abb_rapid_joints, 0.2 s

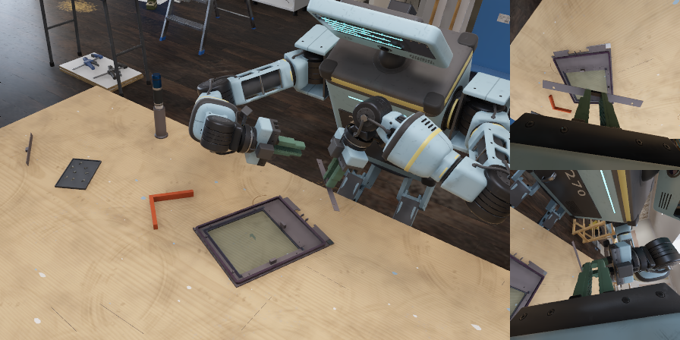R joints 109 32 -68 81 152 -95 20, 451 -75 289, -70 65 -29, -13 28 95, 12. L joints 120 26 -72 118 87 -89 48, 429 13 224, 16 -30 -94, 70 70 -10, 17. Torso joints 357. Base. Camera 1369 431 989, -66 -46 -59, -59 81 4
T_ROB_R: MoveAbsJ [109.2,32.0,-67.9,81.0,151.6,-95.5,19.8], vmax, fine, tool0;
T_ROB_R: g_MoveTo 12.0;
T_ROB_L: MoveAbsJ [119.5,25.5,-71.8,118.5,87.3,-89.1,48.5], vmax, fine, tool0;
T_ROB_L: g_MoveTo 16.5;
Set_torso [357.3];
Set_base [0.0,0.0,0.0];

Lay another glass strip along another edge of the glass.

T_ROB_R: MoveAbsJ [109.2,32.1,-67.8,81.1,151.6,-95.5,19.7], vmax, fine, tool0;
T_ROB_L: MoveAbsJ [119.6,25.3,-71.9,118.3,87.2,-89.1,48.6], vmax, fine, tool0;
T_ROB_L: g_MoveTo 0.0;
Set_base [0.0,-1.5,0.0];
